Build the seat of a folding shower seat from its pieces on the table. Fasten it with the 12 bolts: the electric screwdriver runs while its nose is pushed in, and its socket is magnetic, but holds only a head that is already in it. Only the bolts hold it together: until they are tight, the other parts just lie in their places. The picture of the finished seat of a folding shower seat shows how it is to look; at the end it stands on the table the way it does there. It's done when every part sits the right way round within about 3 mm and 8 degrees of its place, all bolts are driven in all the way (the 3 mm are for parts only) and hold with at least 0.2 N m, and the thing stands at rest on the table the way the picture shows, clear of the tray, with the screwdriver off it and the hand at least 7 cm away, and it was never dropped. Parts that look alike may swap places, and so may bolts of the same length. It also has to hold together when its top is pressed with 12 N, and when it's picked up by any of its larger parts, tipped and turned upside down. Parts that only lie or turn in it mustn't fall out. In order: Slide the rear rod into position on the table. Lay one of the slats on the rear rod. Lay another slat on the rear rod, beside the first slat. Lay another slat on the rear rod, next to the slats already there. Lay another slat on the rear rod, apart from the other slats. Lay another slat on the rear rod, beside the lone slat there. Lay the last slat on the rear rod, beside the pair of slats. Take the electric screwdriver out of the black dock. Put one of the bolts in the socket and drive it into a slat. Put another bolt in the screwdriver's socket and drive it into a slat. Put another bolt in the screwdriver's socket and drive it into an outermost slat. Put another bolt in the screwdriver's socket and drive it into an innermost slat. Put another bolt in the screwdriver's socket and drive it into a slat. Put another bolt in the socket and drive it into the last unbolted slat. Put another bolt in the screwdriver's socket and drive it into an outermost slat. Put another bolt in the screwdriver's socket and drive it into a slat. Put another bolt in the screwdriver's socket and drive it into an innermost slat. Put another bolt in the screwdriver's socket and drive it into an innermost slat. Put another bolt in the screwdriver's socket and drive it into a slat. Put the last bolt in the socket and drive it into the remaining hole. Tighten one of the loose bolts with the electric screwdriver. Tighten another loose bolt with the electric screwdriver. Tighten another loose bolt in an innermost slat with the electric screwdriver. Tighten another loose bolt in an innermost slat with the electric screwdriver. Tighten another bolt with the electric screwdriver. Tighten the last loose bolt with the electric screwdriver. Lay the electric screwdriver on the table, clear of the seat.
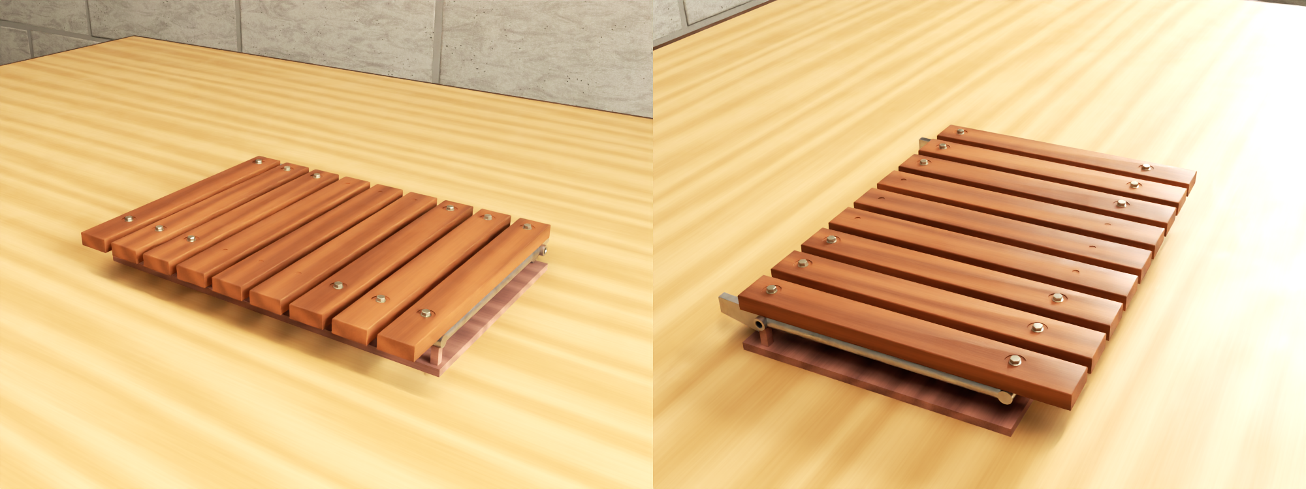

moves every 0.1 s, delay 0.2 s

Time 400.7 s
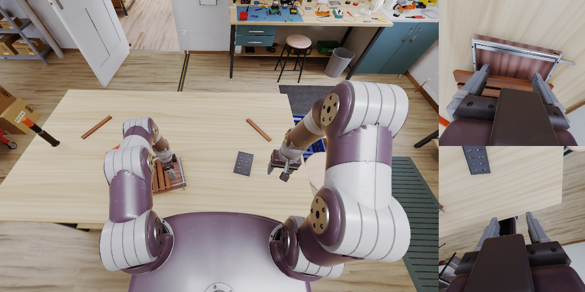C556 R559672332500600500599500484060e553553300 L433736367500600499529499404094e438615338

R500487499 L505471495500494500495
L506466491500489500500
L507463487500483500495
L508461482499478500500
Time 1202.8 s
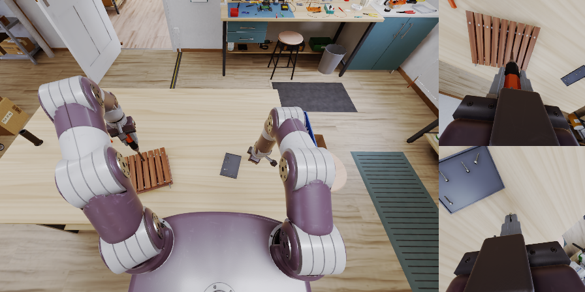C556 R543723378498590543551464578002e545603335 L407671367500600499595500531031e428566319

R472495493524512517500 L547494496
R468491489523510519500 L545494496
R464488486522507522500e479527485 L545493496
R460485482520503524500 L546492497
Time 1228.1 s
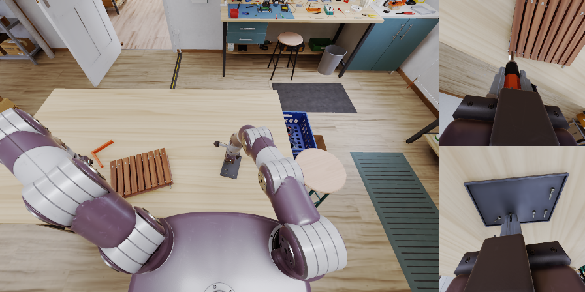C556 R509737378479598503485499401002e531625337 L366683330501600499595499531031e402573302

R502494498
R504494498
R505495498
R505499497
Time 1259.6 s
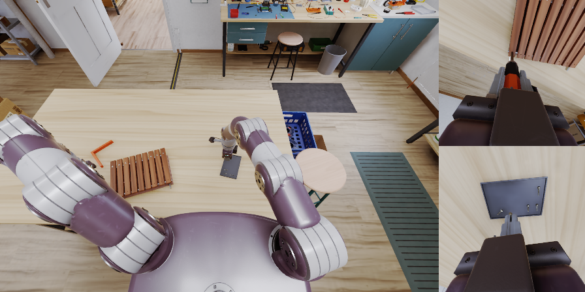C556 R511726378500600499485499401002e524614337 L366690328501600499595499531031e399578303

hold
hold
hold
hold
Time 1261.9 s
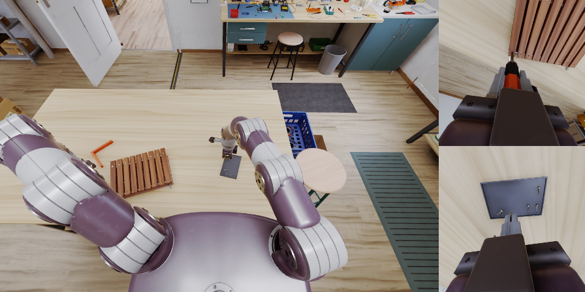C556 R511726378500600499485499401002e524614336 L366689328501600499595499531031e400577302

L501486499
L501486498
L501487499
L501490499
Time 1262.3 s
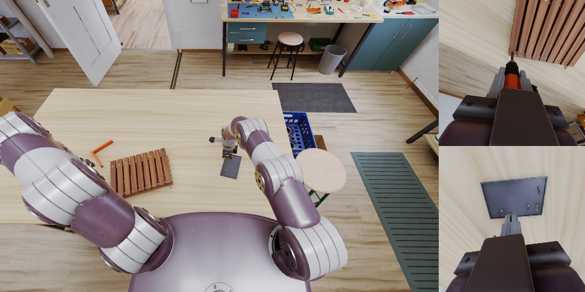C556 R511726377500600499484499401002e524614336 L366686328501600499595500531031e401574301

hold
hold
hold
hold
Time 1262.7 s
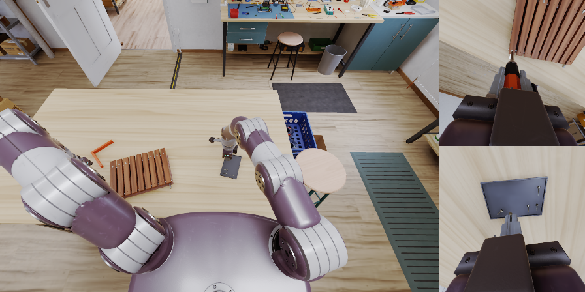C556 R511726378500600499485499401002e524614336 L366683328501600499595499531031e402572301

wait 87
R501497499 L503497499
R502491499 L508496501
R502483500 L515495503
R502473500 L525494505
R501469499501498501500 L534493508
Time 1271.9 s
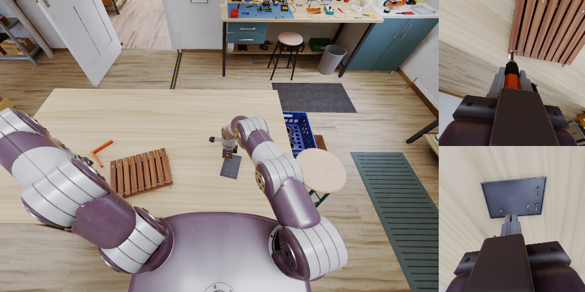C556 R511723377500600499485499401002e525610336 L368683329501600499595500531031e404571302

R499471499504494501500 L541491510
R498479499507489501500 L544489511
R496492500511484502500 L546489511
R495503501514479502500 L548490510
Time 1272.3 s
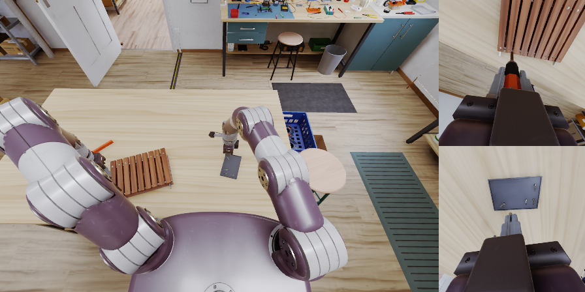C556 R511711378499600504491504400002e524597335 L384680333500600499595500531031e413565304

R494510501518475501500 L549490511
R493512499520474500500 L548489512
R493511499521474499500 L548489511
R494509497522474497500 L548490510
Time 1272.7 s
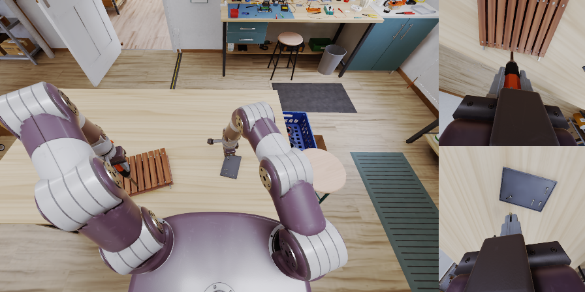C556 R508714378492596526524527407002e523597333 L404676338500600498595501531031e426559307

R495506496523475495500 L548490511
R494504495523476494500 L549489512
R493502492523477492500 L549488511
R493499490524478491500 L548488511
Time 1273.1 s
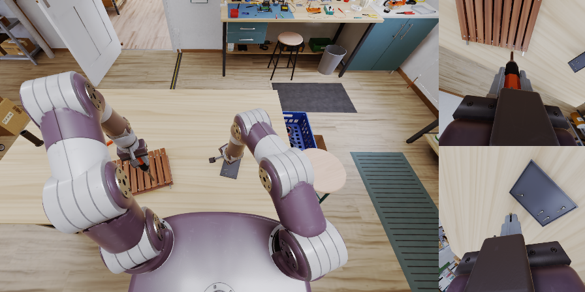C556 R505718378482584551558551437002e522603331 L424672343500600498595501531031e439556308

R493497489525479490500 L547489512
R493495487526480489500 L547489513
R494494484526481488500 L547490512
R495492482526482487500 L547491511501502499500
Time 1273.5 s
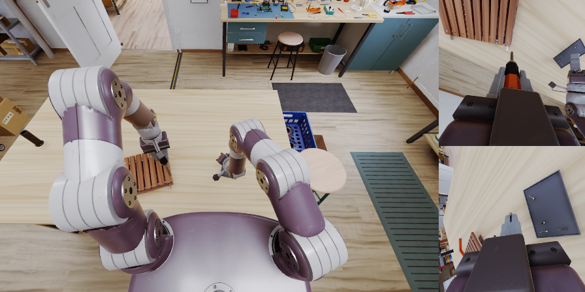C556 R502717374473565571581555481002e519612328 L445668349499600498595501531031e450554309

R494491480527484487500 L546491511501506499500
R492490477528485487500 L545492511500511499500
R491488473528486487500 L542494511500518499500
R491488475526488488500 L540495510500525499500
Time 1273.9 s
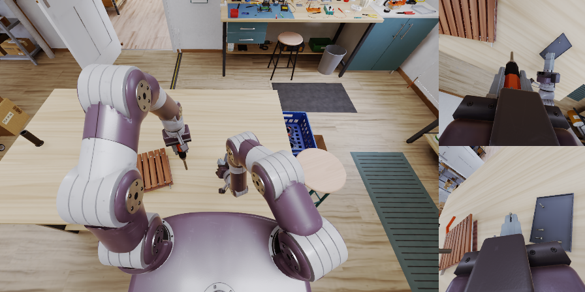C556 R499714366463541584591536522002e516623324 L465665354499600499597501524031e460554310

R490491481523490490500 L540494509500530499500
R490494489518493493500 L539494508500531499500
R491497498511496496500 L534494508501528499500
R492498503506498497500 L527496507501523500500
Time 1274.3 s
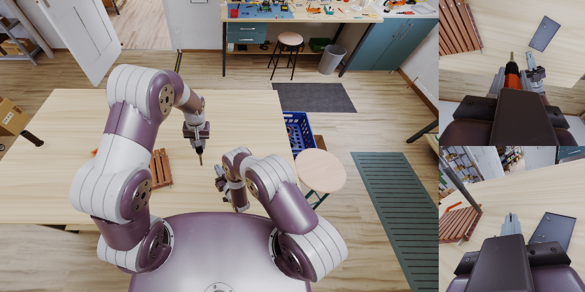C556 R494710357454517587589507546002e514633318 L482663359499600498599501485031e469556312

R494499505 L519497505500516500500
R496500505500499500500 L511498502500509499500
L504498500501504499500
hold
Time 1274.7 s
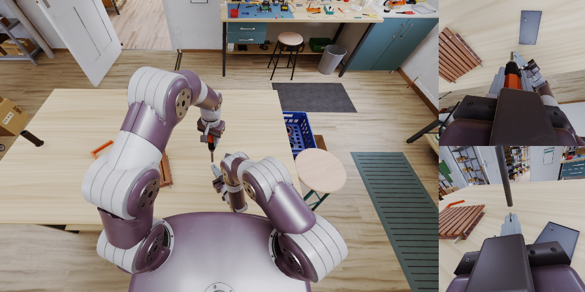C556 R491709359452512587587500549002e513635318 L493662362499600499590500456031e473558313

hold
L500498499
hold
hold
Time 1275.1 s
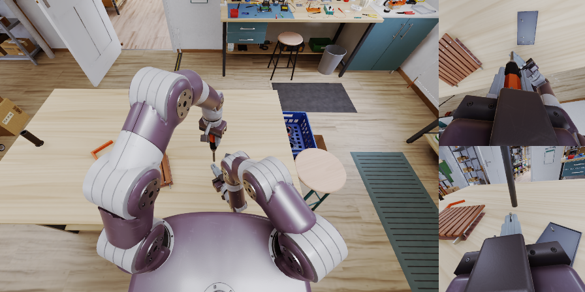C556 R491709359451512587587500549002e514635318 L493662362500600499589500454031e473558313

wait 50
L499499498
L498500497
L498500496
L498501496
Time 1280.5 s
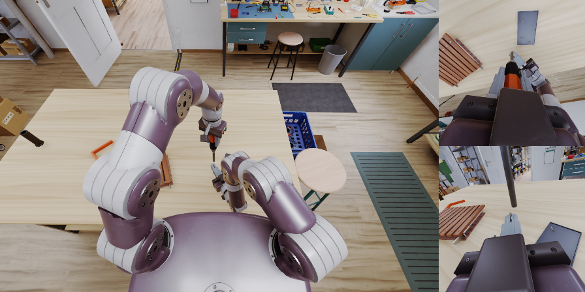C556 R491709359451512586587500549002e514635318 L493662361500600499589500454031e473558313

L498501496
L497501495
L498501496
R500498499 L499501498
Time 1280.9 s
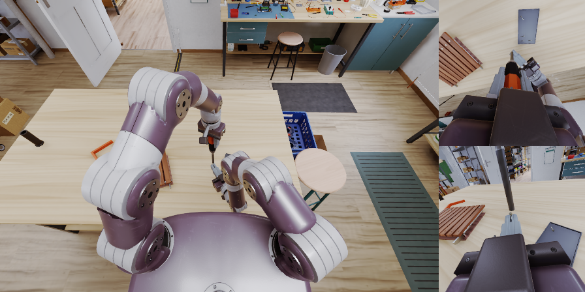C556 R491709359451512586587500549002e514635318 L492664360500600499589500454031e473558313

L500501499
L500501499
L500501499
R500498499 L500498499
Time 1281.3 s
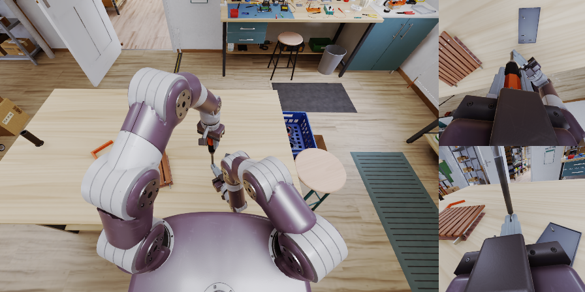C556 R491709359451512586587500549002e514634318 L491665360500600499589500454031e473558313

hold
hold
hold
hold
hold
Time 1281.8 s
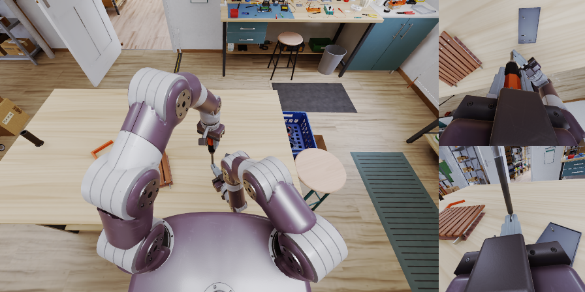C556 R491709359451512586587500549002e514634318 L491665360500600499589500454031e473558313

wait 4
L499499498
hold
L500499497
L501499498
L502499499
hold
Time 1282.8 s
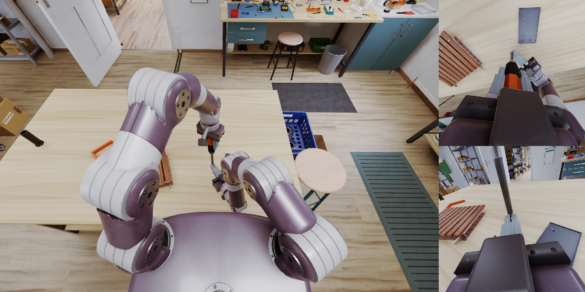C556 R491709359451512586587500549002e514634318 L491665359500600500589500454031e473558313

L501498500
hold
L500499500500500500500
L499499500
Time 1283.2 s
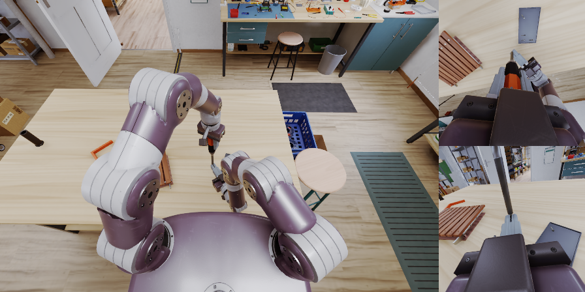C556 R491709359451512587587500549002e513634318 L492665360499600499589500454031e473559313

L499499499500502500500
L500499499501508500500
L500499498501518500500
L501499498500532500500
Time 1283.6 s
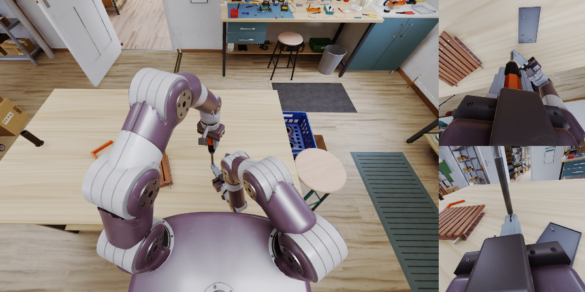C556 R491709359451512586587500549002e513634318 L491665360500600499588500453031e473559314

L501499498500542500500
L501499498500546500500
L500499499500547500500
L500499499500547500500
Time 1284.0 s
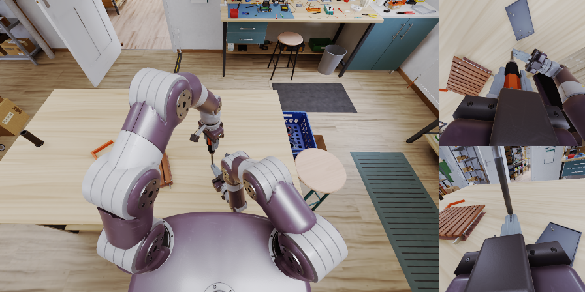C556 R491709359451512586587500549001e513634318 L492665360500600499551499414031e473559313

L500499499501534500500
L500499499501496500500
L500499499500462500500
L500499499500449500500
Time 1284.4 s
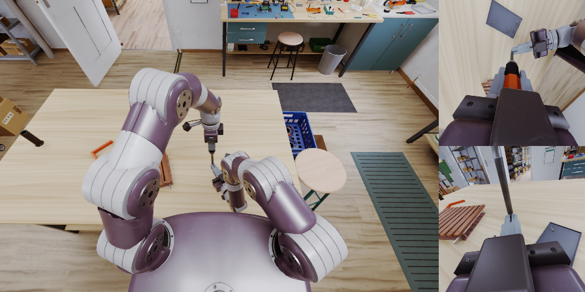C556 R491709359451512586587500549002e514634318 L492665360500600498500498400031e473559313

L500500498500447500500
L501500498500448500500
L501499498500455500500
L500499499500475500500
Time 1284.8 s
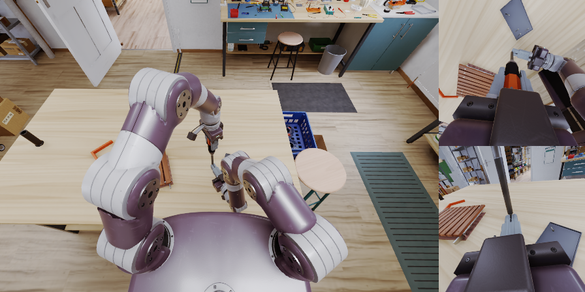C556 R491709359451512586587500549002e514634318 L491665360500600499562499422031e473559313

hold
L500500499500499500500
hold
hold
